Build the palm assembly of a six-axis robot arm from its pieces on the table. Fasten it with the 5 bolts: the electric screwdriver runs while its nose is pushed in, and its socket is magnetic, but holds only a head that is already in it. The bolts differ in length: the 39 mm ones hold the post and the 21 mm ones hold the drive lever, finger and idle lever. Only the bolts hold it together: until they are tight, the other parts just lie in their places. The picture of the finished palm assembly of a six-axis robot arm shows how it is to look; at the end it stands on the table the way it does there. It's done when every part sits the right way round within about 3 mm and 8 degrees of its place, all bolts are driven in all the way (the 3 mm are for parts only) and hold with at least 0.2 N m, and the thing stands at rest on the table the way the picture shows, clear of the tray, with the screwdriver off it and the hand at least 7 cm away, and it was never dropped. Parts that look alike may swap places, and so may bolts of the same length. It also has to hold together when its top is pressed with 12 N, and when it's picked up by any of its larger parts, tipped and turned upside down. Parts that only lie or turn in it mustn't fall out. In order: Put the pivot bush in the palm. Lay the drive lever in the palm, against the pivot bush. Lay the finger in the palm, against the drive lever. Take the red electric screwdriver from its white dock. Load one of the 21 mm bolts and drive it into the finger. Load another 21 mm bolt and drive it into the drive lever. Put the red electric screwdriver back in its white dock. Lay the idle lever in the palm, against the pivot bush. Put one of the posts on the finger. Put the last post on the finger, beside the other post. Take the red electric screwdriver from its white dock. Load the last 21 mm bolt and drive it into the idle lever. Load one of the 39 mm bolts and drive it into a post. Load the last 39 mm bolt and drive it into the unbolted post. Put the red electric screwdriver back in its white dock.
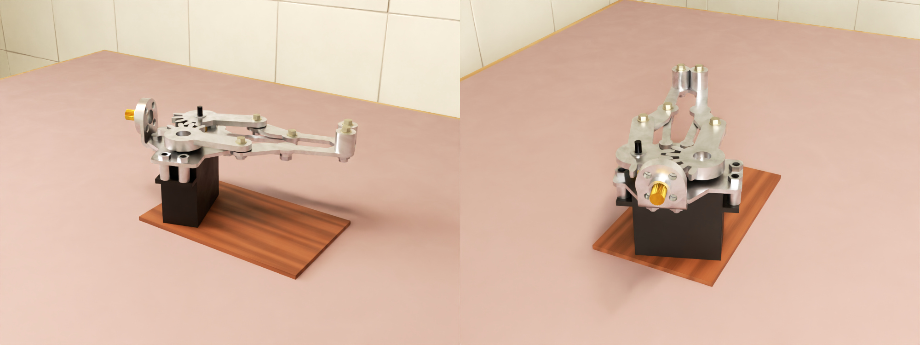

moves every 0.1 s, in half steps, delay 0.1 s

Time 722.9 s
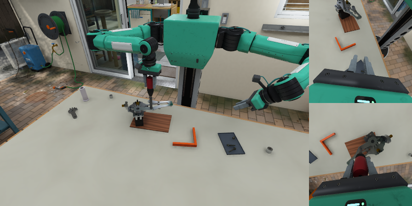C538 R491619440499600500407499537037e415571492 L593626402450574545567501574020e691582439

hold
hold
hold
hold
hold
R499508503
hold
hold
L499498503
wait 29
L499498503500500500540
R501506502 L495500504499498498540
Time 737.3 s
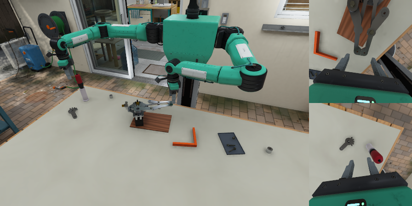C538 R356632493500600500498500600042e401577575 L523651454501600500489500599068e600587403

R493584453501554502500
R493588455498552501500e489518439
R495590454498552501500
R493588455499550503500
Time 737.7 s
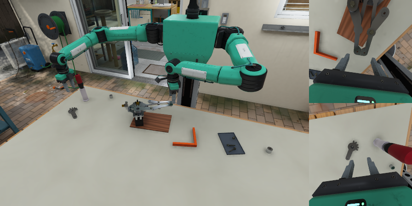C538 R355650482500600502538499593042e399581563 L523651454501600500489500599068e600587403

R496590456501550502500
R495582459499546503500
R497570464499540503500
R497550473499532503500
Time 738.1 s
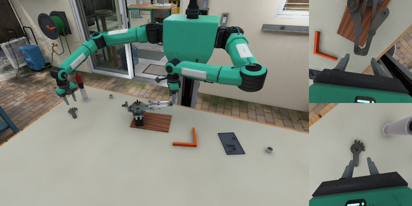C538 R353670473500600502569499573042e398588550 L523651454501600500489500599068e600587403

R499534483501522502500
R500518491499512503500
R503506497
R502498499500500500500
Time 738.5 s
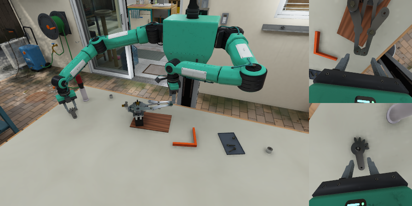C538 R352678468499600502580500559042e399592543 L523651454501600500489500599068e600587403

hold
R503496501
hold
hold
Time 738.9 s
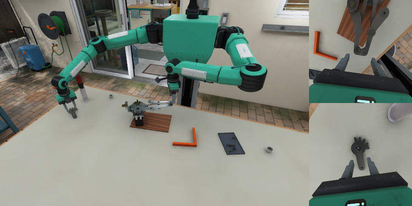C538 R352679468499600502580499559042e399593542 L523651454501600500489500599068e600587403

R503496501
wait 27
L503502501
L503504501
L503510501
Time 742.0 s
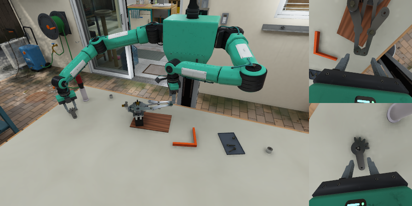C538 R352679468499600502580499559042e399593542 L523652454501600500489500599068e600587403

L503516501
L503522501
L502526499
L502526499498498501500
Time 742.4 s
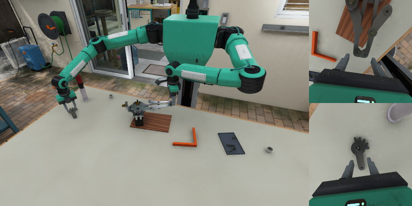C538 R352679468499600502580499559042e399593542 L523656454501600500489500599068e600589403

L503522501
L502516504
L501510502
L503506501501500502500
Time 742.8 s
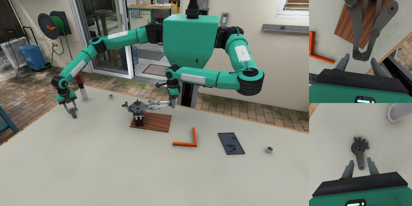C538 R352679468499600502580499559042e399593542 L523660454501600500488500599068e599592404

hold
hold
L503498501500500500460
L503498501500500500460
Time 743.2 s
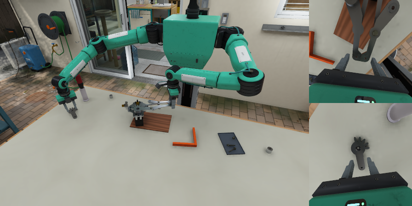C538 R352678468499600502580499559042e399593542 L523661454500600500488500599064e600593404

L503498501500500500460
L501498502500500500460
L501498502500500500460
L501498502500500500460
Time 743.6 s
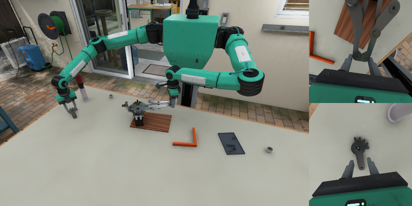C538 R352678468499600502580499559042e399593542 L523661454500600500488500599049e600592404

hold
hold
hold
hold
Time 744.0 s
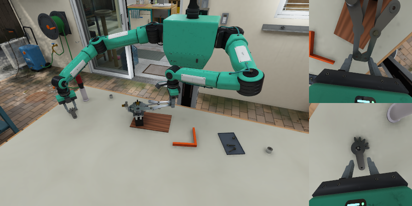C538 R352678468499600502580499559042e399593542 L523661454501600500488500599049e600592404

hold
hold
hold
hold
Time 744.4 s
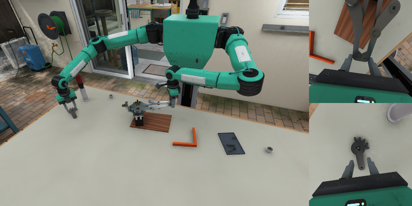C538 R352678468499600502580499559042e399593542 L523661454501600500488500599049e600592404

hold
hold
hold
hold
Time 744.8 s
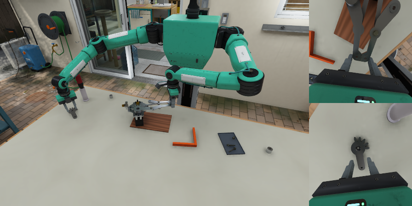C538 R352678468499600502580499559042e399593542 L523661454501600500488500599049e600592404

hold
hold
hold
hold
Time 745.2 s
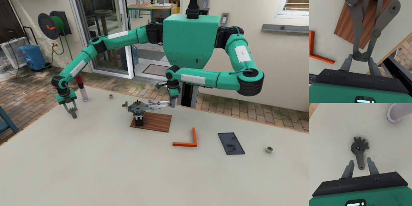C538 R352678468499600502580499559042e399593542 L523661454501600500488500599049e600592404

hold
hold
hold
hold
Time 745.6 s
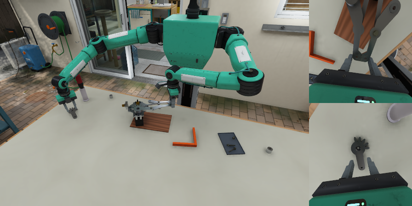C538 R352678468499600502580499559042e399593542 L523661454501600500488500599049e599592404

hold
hold
hold
hold
